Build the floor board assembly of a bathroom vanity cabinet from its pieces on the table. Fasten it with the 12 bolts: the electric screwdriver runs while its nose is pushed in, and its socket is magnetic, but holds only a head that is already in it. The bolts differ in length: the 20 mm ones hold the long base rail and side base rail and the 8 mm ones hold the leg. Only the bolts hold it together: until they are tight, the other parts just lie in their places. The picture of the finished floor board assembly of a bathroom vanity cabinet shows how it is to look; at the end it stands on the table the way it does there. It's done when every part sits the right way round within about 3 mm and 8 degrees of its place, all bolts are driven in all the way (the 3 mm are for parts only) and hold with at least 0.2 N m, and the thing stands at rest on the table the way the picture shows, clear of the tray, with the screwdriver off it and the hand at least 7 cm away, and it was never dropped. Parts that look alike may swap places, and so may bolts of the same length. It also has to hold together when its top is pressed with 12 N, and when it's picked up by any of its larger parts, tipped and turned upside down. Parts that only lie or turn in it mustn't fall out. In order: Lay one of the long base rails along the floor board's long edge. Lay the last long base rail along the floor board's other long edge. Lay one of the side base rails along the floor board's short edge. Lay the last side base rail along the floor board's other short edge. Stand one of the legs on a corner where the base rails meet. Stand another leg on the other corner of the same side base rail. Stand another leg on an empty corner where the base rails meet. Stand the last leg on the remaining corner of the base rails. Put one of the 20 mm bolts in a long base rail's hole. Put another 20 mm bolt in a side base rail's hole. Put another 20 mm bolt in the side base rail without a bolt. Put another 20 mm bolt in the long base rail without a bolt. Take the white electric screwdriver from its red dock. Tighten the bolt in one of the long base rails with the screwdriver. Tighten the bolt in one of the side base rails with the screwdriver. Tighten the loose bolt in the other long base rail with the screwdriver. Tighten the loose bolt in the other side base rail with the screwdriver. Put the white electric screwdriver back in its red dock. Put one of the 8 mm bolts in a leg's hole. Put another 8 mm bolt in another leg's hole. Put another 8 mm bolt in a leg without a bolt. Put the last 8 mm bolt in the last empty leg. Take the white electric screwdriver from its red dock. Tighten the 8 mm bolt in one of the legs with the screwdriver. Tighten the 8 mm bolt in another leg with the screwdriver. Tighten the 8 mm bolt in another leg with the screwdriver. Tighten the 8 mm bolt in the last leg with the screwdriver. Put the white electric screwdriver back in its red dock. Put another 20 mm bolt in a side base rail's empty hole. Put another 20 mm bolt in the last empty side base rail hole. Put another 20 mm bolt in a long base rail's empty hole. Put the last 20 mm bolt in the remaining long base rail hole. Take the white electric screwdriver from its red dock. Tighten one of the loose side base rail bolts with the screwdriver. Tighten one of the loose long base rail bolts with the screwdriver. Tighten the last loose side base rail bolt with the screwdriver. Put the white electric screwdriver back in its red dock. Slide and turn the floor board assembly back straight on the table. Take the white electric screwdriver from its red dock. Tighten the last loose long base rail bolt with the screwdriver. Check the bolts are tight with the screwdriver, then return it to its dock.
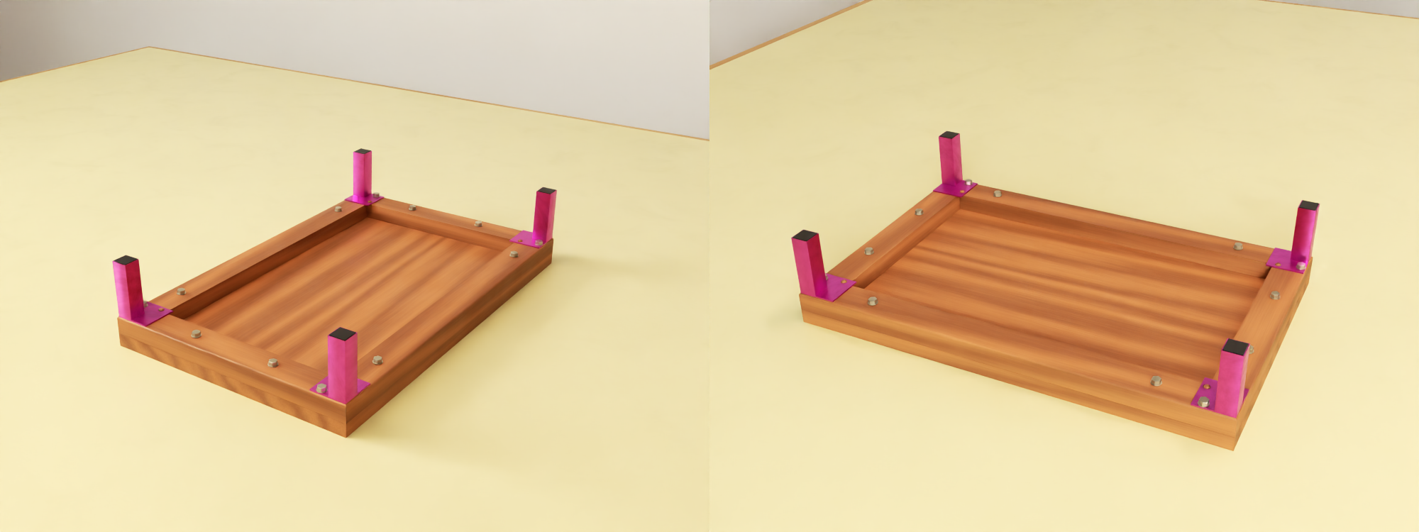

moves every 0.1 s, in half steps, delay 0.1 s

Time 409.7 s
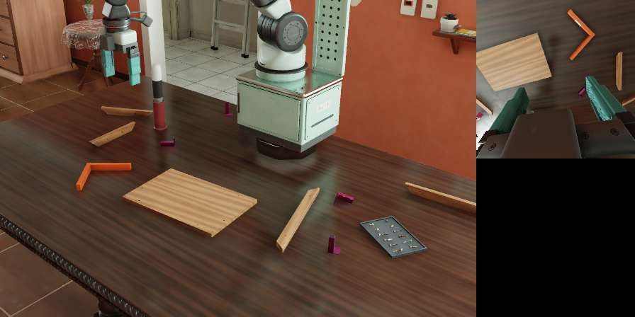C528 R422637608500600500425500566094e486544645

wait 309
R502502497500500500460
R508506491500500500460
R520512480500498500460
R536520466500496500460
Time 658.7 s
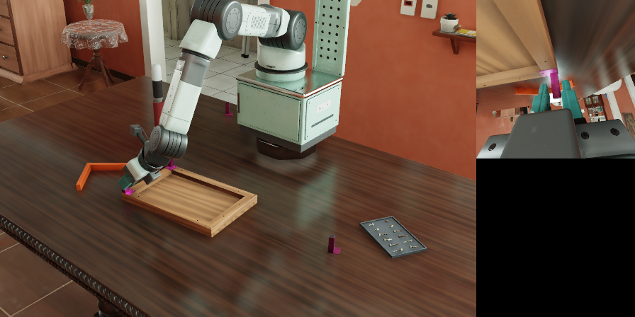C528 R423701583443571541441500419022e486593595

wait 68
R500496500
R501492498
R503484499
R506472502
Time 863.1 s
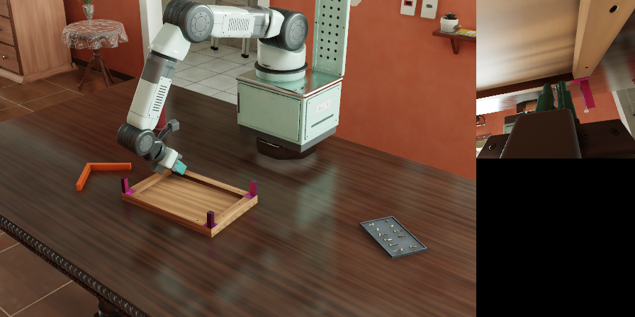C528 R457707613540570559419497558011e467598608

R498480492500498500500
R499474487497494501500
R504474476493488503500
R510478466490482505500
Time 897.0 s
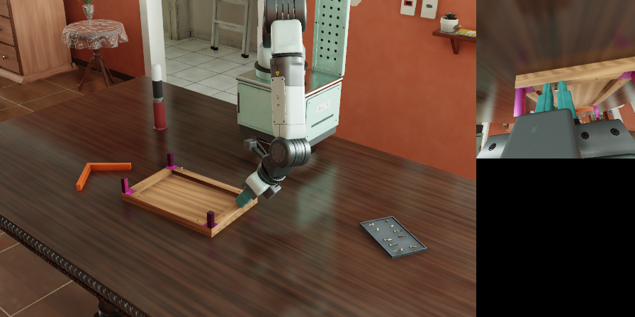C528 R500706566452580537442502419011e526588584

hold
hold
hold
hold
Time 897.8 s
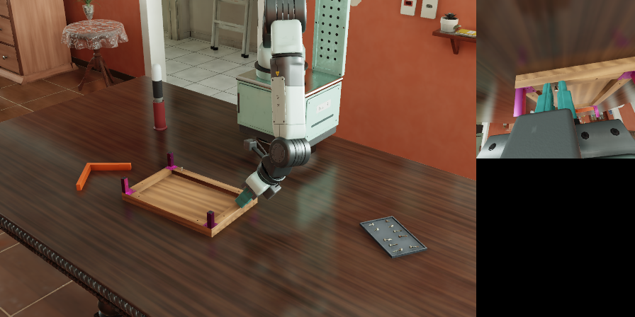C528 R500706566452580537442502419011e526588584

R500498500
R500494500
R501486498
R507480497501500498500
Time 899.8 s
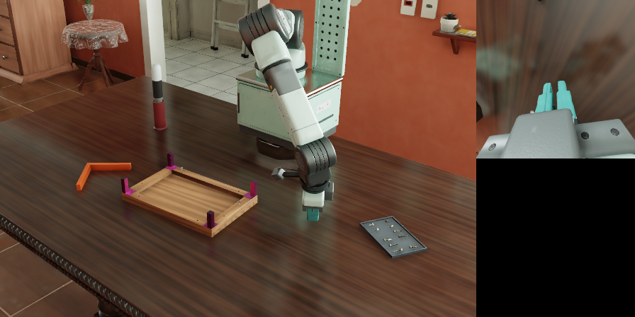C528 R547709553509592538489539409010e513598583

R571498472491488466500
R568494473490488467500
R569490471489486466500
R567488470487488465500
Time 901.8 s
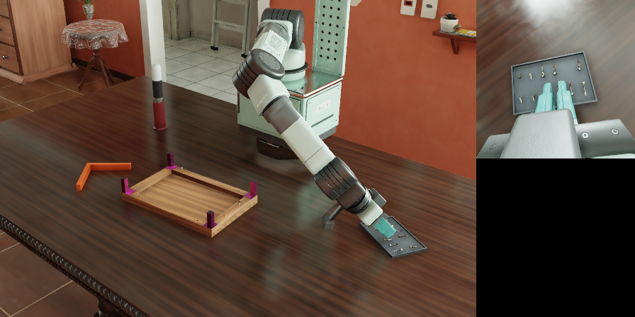C528 R588708533563575521531500405010e511625581

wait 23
R500502500
R501506498
R501512498
R500514500
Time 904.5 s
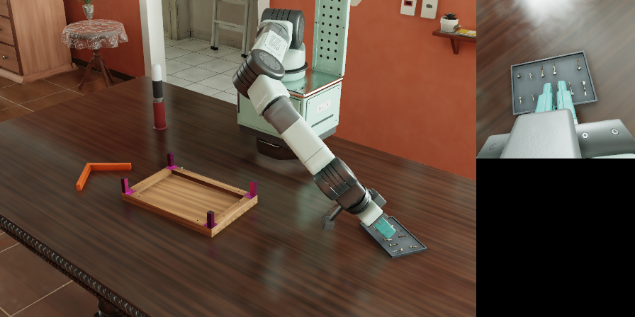C528 R588708533563575521531500405010e511625581

R500514500
R501512498
R501508498
R500506500
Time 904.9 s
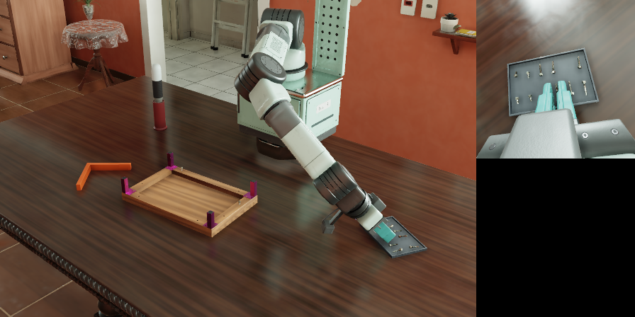C528 R589711533563575521531500405010e512628581

hold
R500502500501500498497
hold
R500502500500500500497
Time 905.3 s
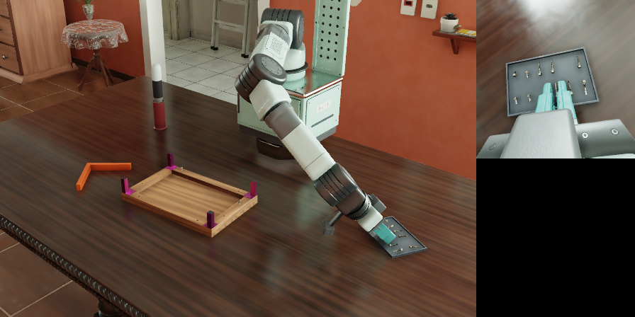C528 R589711533564574521531500405007e512628581

hold
hold
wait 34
R499496502
R499488502
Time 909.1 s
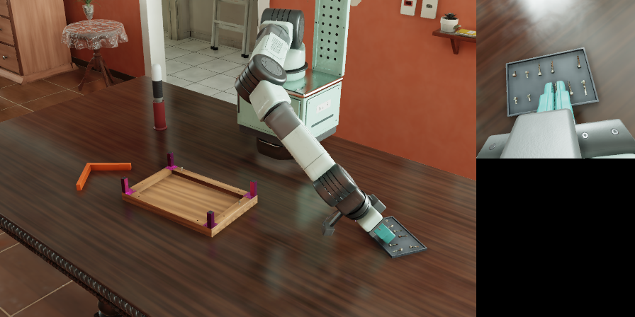C528 R589711533564574521531500405006e512628581

R492476502499502502500
R482464505499504504500
R462456511496506509500
R443452518495510516500
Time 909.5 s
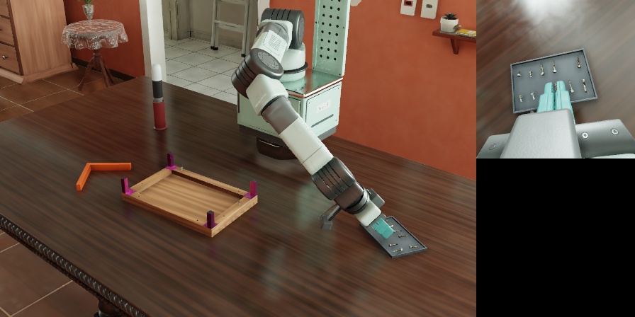C528 R587707534563575520530500405006e509623581

R424454525494514520500
R413458531495516523500
R403460535495516526500
R403458535497516527500
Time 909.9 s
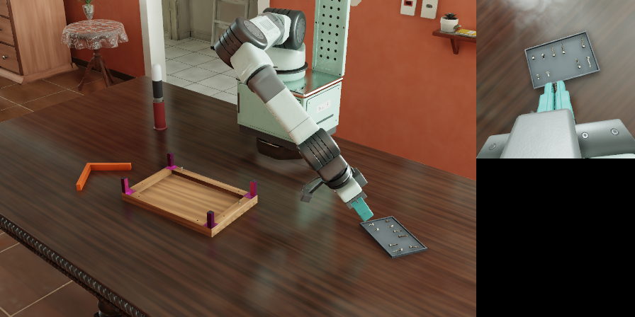C528 R573698538554583511521499402006e499604586

R403462535497516527500
R402470534497518527500
R399480534499518528500
R398488536499518528500
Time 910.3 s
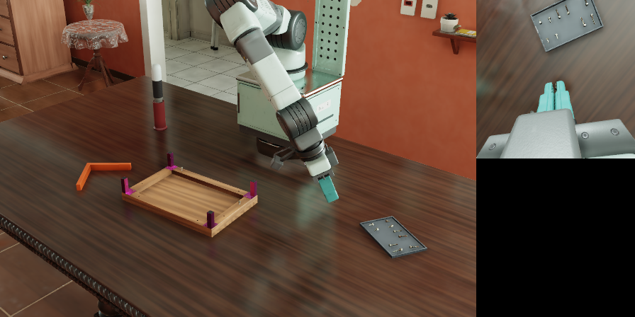C528 R552690546538592503509499400006e494582595

R394494538500518529500
R394498538502518530500
R397500538502518530500
R394500538502518530500
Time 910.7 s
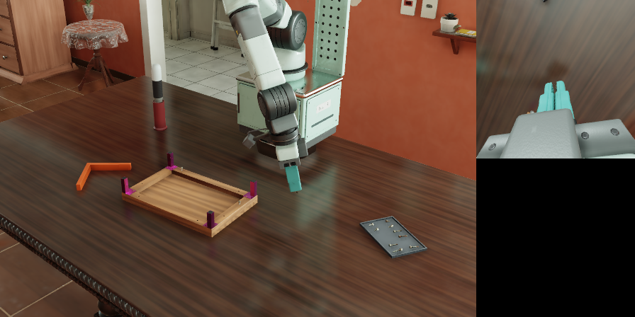C528 R531688553519598499496500400006e496569602

R394498538503518528500
R391498539505520529500
R394498538505518529500
R393498540506518530500
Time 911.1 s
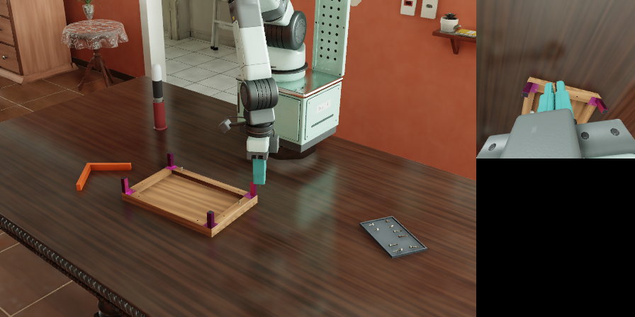C528 R509688562499600499482499402006e501561606

R393498540507518529500
R390498540507520529500
R392502542510520528500
R392508544510520528500
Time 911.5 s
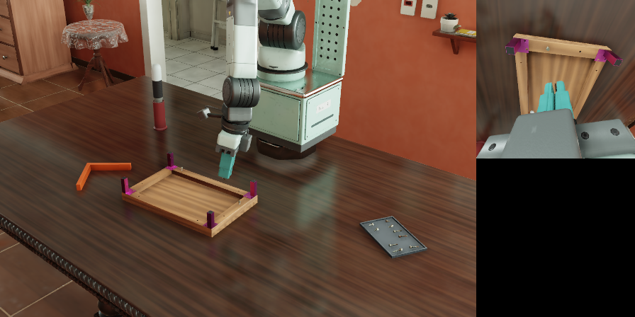C528 R487688570479598505470499405006e505559606

R399512541511518527500
R400516540511518527500
R403522539511518527500
R402528541513518528500
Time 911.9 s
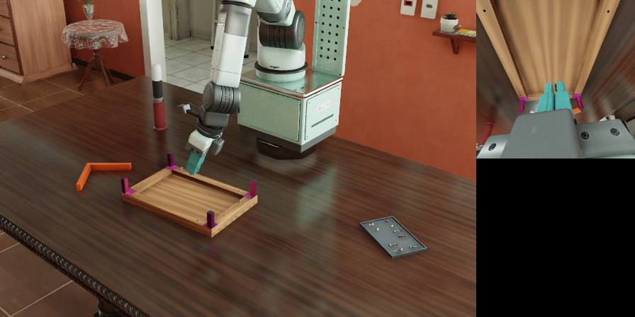C528 R465690579463591517457499410006e505564602

R403528542514516526500
R407526540514516523500
R422528535511514519500
R438532529509512515500
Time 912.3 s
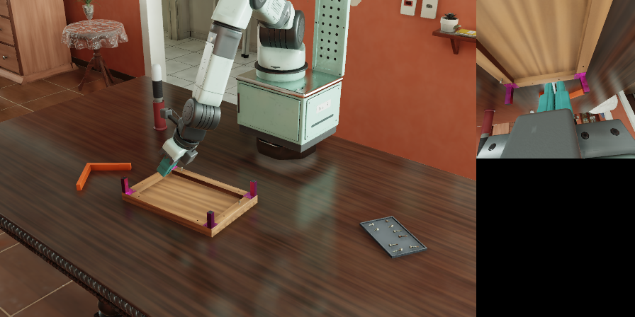C528 R445695587450581530446499416006e503575595

R462534518506506509500
R479530510
R492524505
R498516503
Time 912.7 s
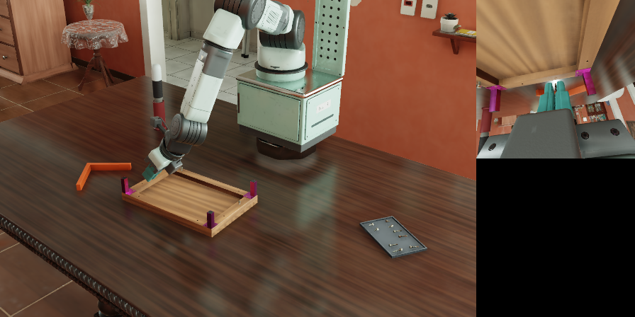C528 R436701592447576537442499419006e500585591

R500508500
hold
hold
hold
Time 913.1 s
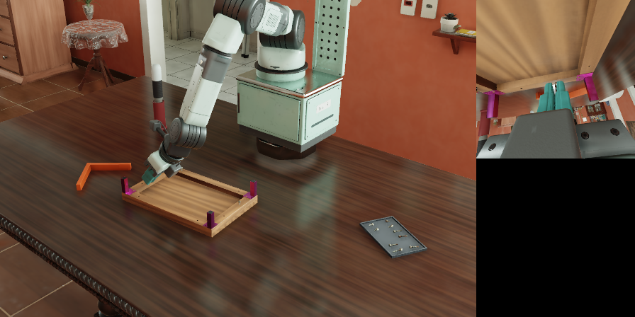C528 R436703592446576537442499419006e499587590

hold
R500500500500502500500
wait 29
R499502502
R496502502
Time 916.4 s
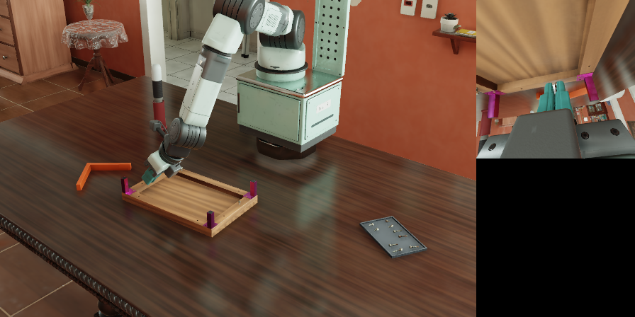C528 R436703592447576537441499419006e499587590

R495502504498498499500
R495502504
R494502506
R495502504
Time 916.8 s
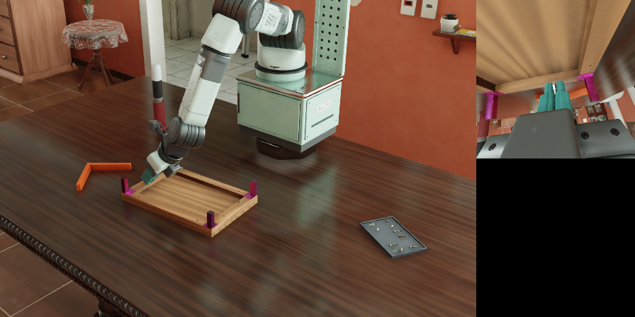C528 R435704593447577536442498419006e499587591

R493502503499500502500
R493502503499498502500
R494502506
R494502506
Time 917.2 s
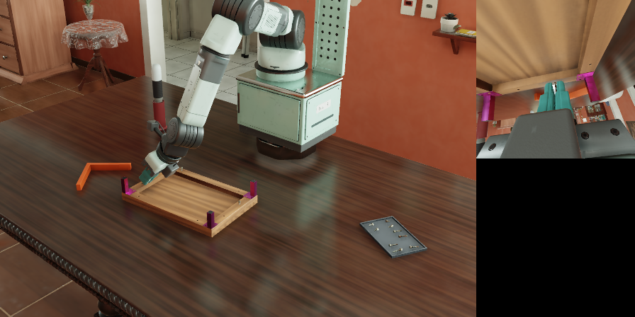C528 R434704593446576535442497418006e499587590

hold
hold
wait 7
R499500502
R499500502499500497500
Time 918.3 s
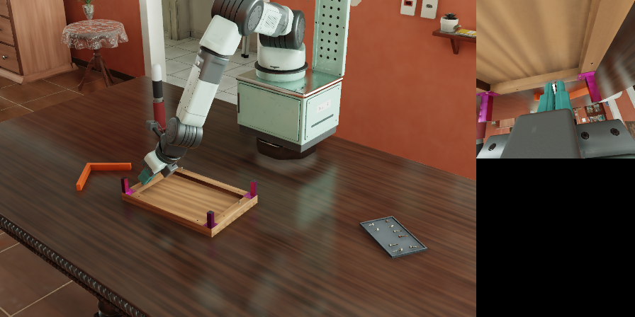C528 R433705594446576535443497418006e498588590

R497498501501502496500
R497498501501504496500
hold
R500500500
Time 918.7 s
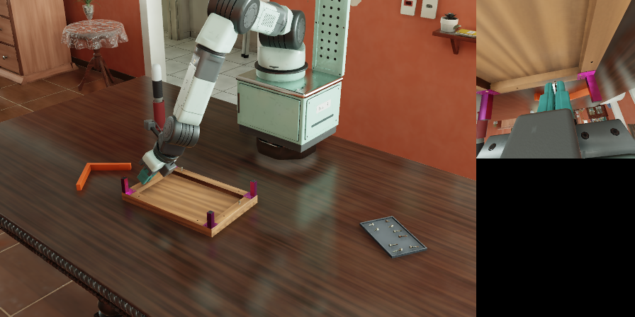C528 R433704594448578536441499419006e496587592

hold
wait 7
R500500500504500501500
R501500498506500502500
R501500498504500501500
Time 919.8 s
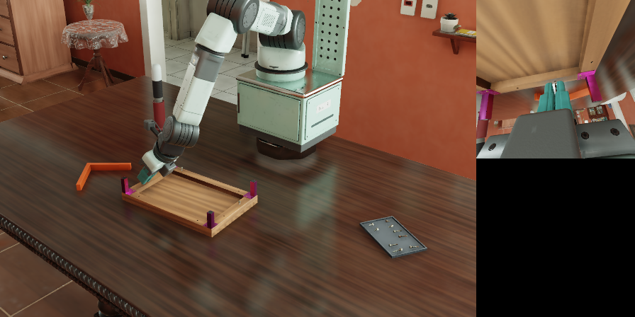C528 R433704594448577537441500419006e496587592

hold
hold
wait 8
R500502500
hold
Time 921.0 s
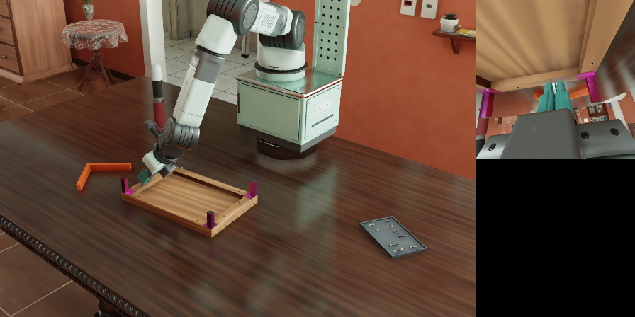C528 R433704594448576539441501419006e496588592

hold
hold
hold
R500502500
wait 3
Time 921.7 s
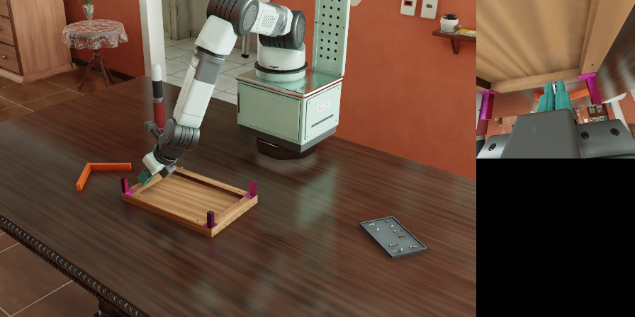C528 R433705594448576539441501419006e495588591

hold
R500502500
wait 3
R500502500
hold
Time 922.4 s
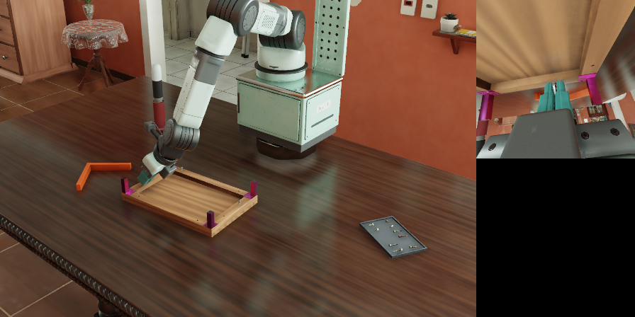C528 R433705594448576539441501419006e495588591

R500502500
R500502500
hold
R500502500
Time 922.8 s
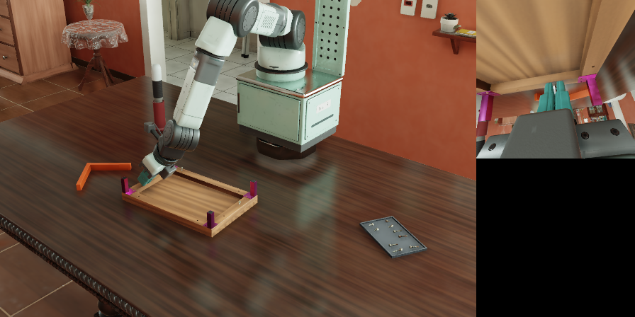C528 R433706594448576539441501419006e495589591

R500502500
R500502500
R500502500
hold
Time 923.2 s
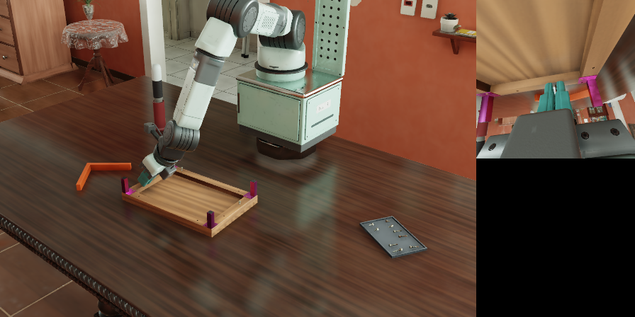C528 R433706594448576539441501419006e495589591

hold
hold
hold
hold
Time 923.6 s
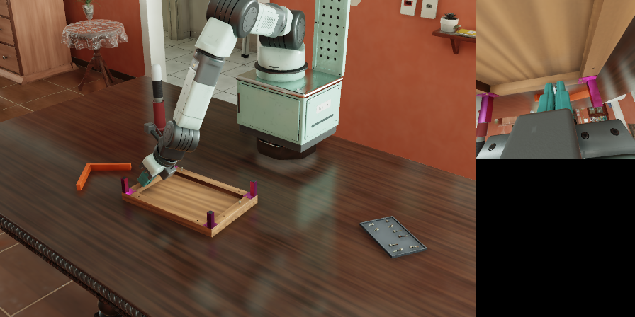C528 R433706594448576539441501419006e495589591

hold
R500500500500500500505
hold
hold
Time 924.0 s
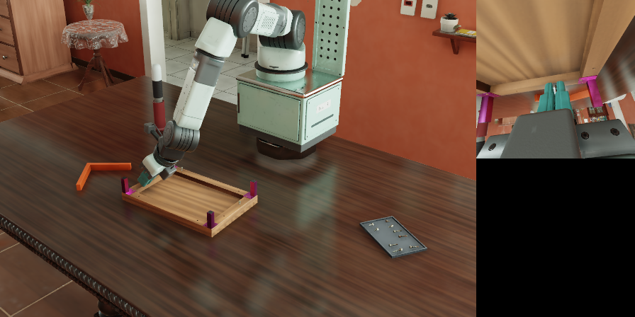C528 R433706594448576539441501419006e495589591

hold
hold
hold
hold
